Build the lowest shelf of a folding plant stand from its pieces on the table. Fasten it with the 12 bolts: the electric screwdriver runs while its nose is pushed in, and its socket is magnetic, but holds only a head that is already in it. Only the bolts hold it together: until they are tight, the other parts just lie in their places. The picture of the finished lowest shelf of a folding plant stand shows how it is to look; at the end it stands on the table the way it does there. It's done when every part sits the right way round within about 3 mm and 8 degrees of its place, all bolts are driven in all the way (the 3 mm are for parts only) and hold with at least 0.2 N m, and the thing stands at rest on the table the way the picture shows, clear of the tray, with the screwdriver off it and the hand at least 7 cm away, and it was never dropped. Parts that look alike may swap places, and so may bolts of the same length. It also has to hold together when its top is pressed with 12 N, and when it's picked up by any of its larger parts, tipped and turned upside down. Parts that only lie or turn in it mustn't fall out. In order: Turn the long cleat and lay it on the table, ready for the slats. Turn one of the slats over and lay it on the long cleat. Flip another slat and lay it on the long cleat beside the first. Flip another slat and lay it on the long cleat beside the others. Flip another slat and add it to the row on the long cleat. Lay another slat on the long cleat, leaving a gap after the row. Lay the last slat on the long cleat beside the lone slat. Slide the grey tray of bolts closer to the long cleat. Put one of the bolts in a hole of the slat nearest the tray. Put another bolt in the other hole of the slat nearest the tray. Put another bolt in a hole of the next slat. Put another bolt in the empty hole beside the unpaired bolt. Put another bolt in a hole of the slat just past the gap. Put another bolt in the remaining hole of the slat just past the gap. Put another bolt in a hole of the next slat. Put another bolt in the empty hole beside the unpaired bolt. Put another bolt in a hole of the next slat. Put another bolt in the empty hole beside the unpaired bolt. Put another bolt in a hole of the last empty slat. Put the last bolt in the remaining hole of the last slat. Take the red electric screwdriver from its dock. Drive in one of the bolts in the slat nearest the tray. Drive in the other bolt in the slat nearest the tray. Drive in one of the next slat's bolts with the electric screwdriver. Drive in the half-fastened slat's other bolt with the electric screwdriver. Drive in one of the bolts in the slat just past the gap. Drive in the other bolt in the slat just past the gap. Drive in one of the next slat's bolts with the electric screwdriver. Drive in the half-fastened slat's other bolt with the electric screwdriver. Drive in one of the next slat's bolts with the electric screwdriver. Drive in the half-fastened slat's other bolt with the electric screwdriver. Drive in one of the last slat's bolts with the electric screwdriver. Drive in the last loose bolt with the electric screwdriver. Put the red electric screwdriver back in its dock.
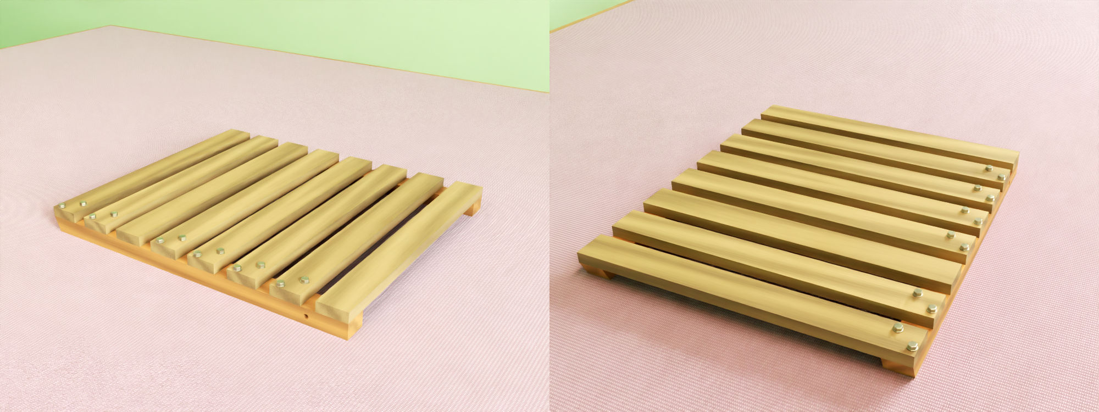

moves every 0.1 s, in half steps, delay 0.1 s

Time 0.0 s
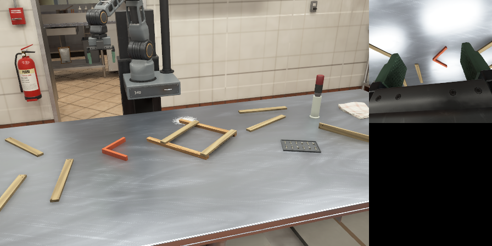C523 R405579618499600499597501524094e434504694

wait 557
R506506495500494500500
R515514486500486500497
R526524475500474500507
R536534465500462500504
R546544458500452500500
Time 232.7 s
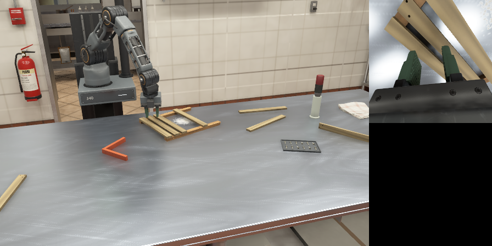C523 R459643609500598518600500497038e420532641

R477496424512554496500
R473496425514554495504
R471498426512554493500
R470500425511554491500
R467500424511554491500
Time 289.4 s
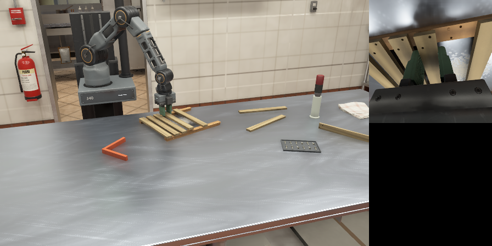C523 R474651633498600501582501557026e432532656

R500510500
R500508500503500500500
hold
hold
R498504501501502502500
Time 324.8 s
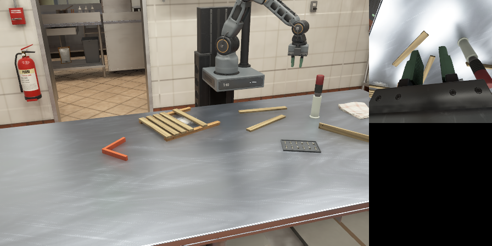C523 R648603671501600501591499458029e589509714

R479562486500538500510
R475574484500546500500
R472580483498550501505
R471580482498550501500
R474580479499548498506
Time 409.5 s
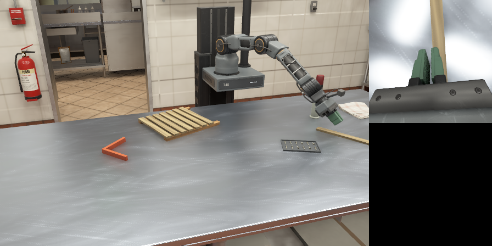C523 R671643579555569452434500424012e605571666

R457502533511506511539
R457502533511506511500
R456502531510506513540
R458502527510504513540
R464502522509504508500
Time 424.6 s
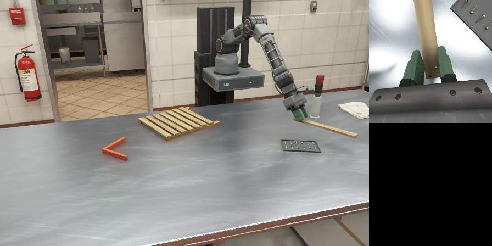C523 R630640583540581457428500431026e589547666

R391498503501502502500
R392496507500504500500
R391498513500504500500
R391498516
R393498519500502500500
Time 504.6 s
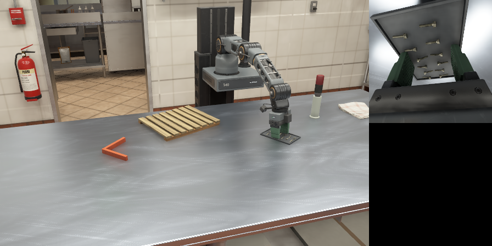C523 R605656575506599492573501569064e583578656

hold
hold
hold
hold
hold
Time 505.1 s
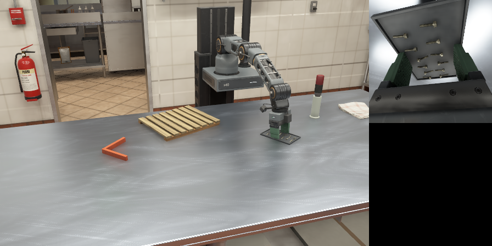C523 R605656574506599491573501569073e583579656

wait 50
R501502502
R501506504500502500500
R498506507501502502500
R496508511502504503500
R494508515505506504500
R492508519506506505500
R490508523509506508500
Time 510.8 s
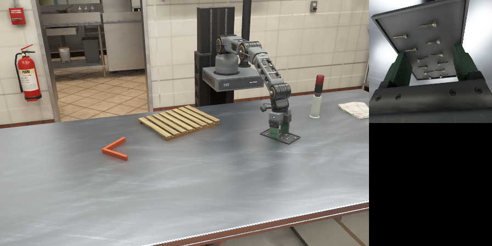C523 R605656575506600492574501567072e583577656

R487510525509506508500
R486510528510506507500
R484510532510506507500
R483510533508508507500
R481510535506508505500
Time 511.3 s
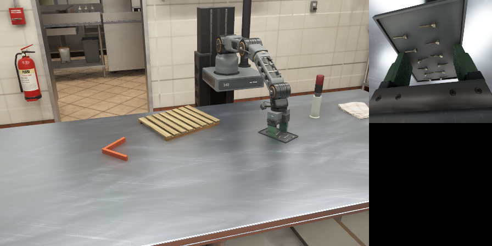C523 R603656579502600495578501563071e583572657

R479510539506510505500
R481508537505510504500
R479508539507512502500
R478508540507512502500
R477506543504512502500
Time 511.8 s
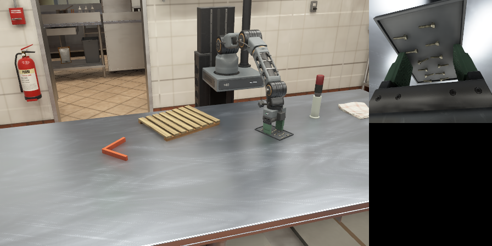C523 R600656586501600497583501556070e582562658

R480508540504512502500
R482508539504512502500
R482506539503512500500
R480508540503512500500
R479508541503512500500
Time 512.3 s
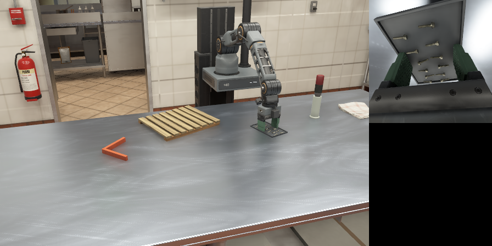C523 R596656595500600497588501547071e581554661

R481508537503512500500
R481506537503512500500
R480506540503512500500
R479506539503512500500
R481506537503512500500
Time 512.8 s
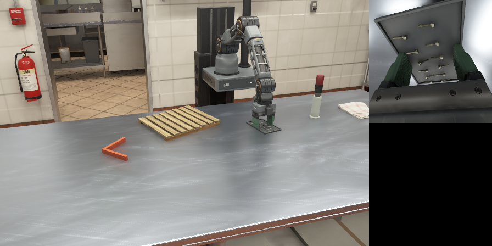C523 R592656604500600498593501538072e579547663

R482504536503512500500
R482504536503512500500
R483504533503512500500
R483506533500512500500
R483506533500510500500
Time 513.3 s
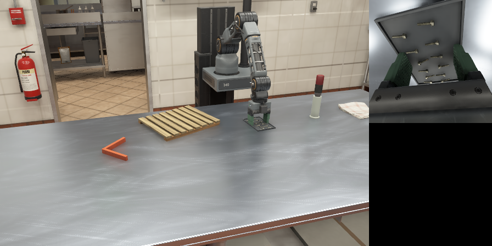C523 R588656611500600499596501528071e577542666

R486506531501510502500
R487506525501508502500
R488504527501508502500
R487504525503508500500
R489506521
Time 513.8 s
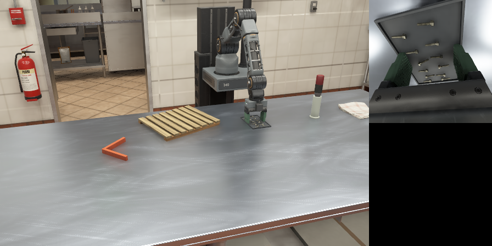C523 R585656617500600498598501521072e576538668

R490506520503504500500
R492506519503506500500
R492504516
R494506515503504500500
R494506512
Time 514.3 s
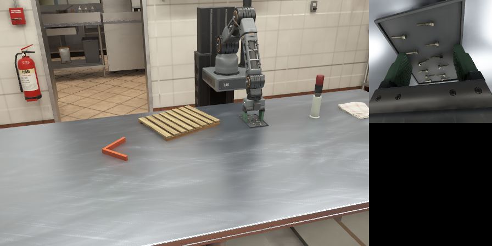C523 R584656620500600498599501517072e575537669

R494506512
hold
R496506511
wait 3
R497506510503502500493
hold
hold
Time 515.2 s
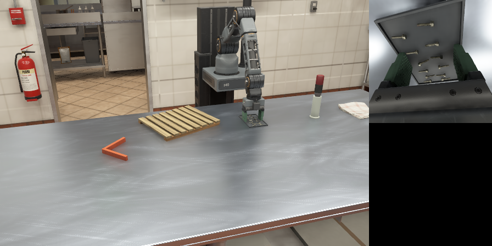C523 R583656621500600498599501516072e575536669

R496506508
hold
hold
R498506504500500500500
hold
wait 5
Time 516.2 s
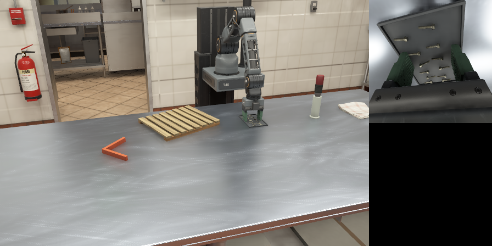C523 R583656622500600499599501516065e575536669

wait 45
R500498503
R498482501
R501462502504494502503
R503448508512480503500
R507448510521468504507
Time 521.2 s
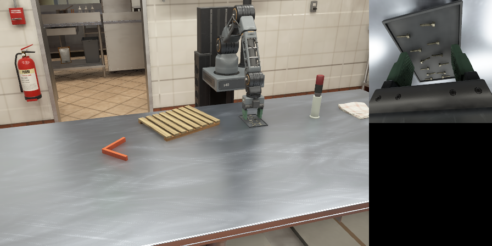C523 R583652622499600500598501517065e575534671

R509456511526460508500
R507468512527454512505
R507476512527454515500
R506482511526454518504
R504488512525454519500
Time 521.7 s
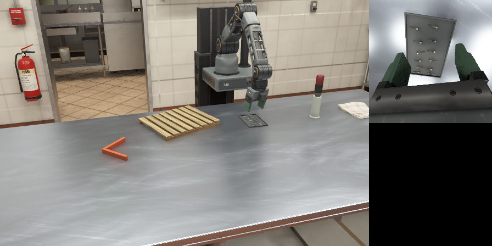C523 R585642625486597520585501552077e578532673

R504492512523454520504
R503492510521454521500
R503488508518454524504
R503486508515454526500
R503484508513454527503
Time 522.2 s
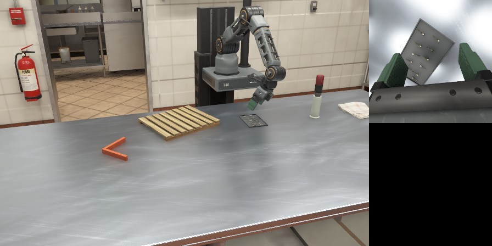C523 R586639628457586527555501584089e586537672

R503480508512454529500
R504478505510454530500
R505478504506456531500
R507480502503456530500
R508478501502456529500
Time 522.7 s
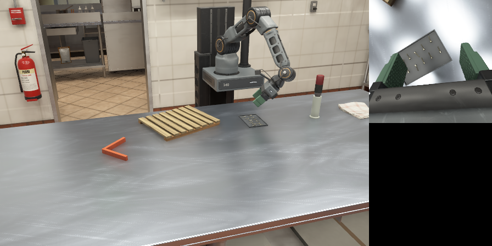C523 R587633629428569509514501599092e595537675

R506480501501462524500
R504486502499474518500
R503492500499484511500
hold
hold
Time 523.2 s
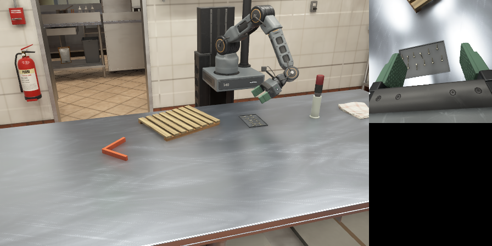C523 R588629630417553486484501599092e600536680

hold
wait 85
R500500500500500500492
R503508498
R508516494500498500480
R511518491
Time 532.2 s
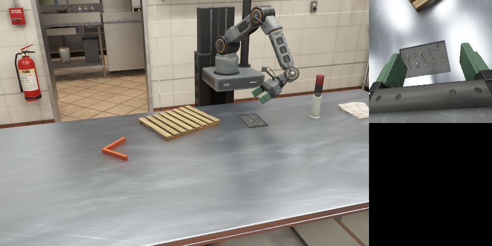C523 R589630629416553486483501599091e601537679

R511518491500498500472
R510520493
R511520494500498500479
R511520494
R511518494499498498485
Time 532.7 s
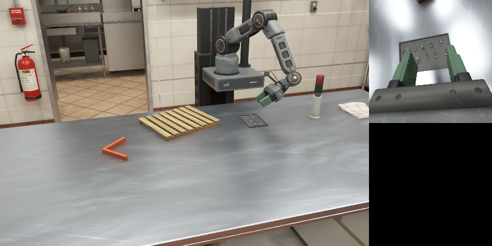C523 R592635627417553484482500598048e603542677

R511518494
R511518494500498500485
R510520493
R510522493500498500486
R510526493
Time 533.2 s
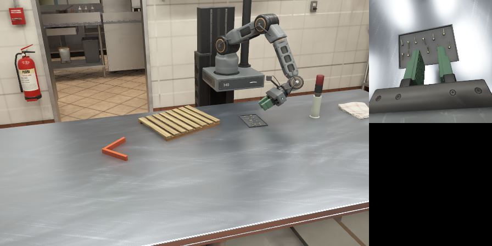C523 R594641626417553483481501598021e606547676

R508528494500498500497
R505530496
R502528499
R500518500
hold
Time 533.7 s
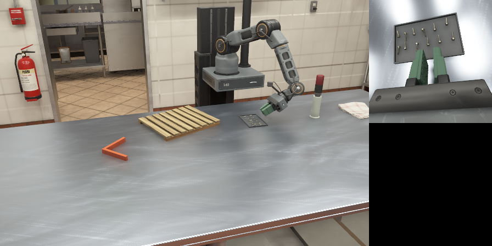C523 R596648625417553482480501598013e608553674

hold
hold
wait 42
R489500499
R474502495
R458504492500502500500
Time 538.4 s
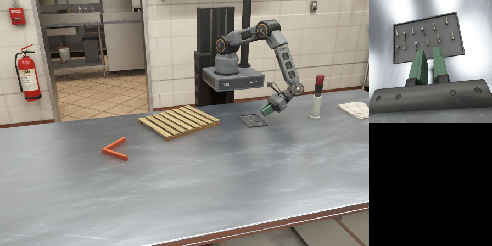C523 R595648625417553482479501598013e607553673

R449508489
R456510491
R471512495
R486516498
R494518499
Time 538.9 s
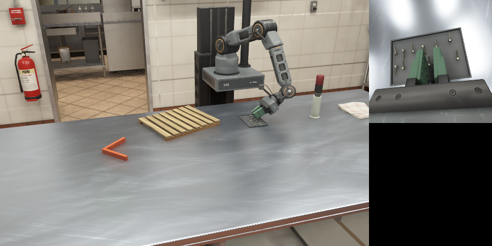C523 R584650622417553483480501598013e602553670

R499512498
hold
hold
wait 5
R498508501500500497487
hold
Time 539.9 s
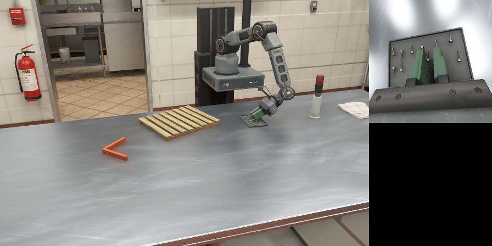C523 R584652622417553483480501598013e602555669

hold
hold
hold
hold
hold
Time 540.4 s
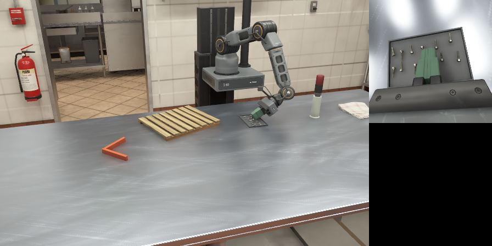C523 R584652622417553483480501598000e602554669

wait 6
R500508500500500500514
R500508500500500500513
hold
hold
hold
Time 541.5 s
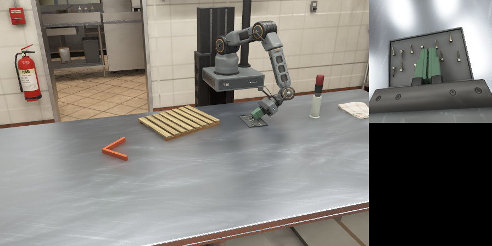C523 R584652622417553483480501598005e602554669

hold
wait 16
R503502500
R510494503
R521490504
R532488506
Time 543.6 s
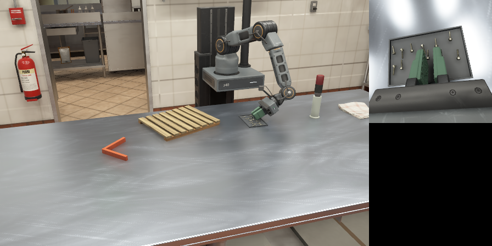C523 R585651623417553483480501598013e603554670

R538488506
R539490508
R533494507
R525496503
R516498501
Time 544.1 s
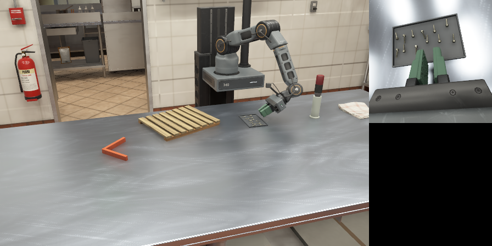C523 R595649624417553483480501598013e607554673

hold
hold
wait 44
R500498500500500500505
R500488500
R498476501500500500514
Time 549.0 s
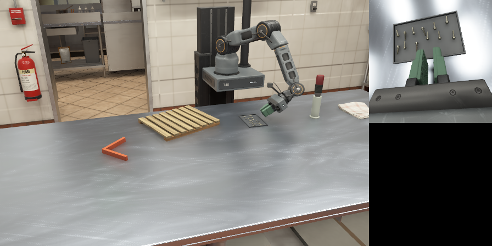C523 R596648624417553483480501598013e608554673

R497470502
R492472503500500500523
R491474502
R490476503500500500517
R491478504
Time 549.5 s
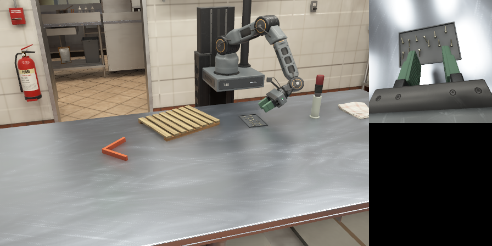C523 R594641625417553483480501598042e606548675

R491478504500500500514
R491478504
R491480504500500500514
R490480503
R491478502500500500515
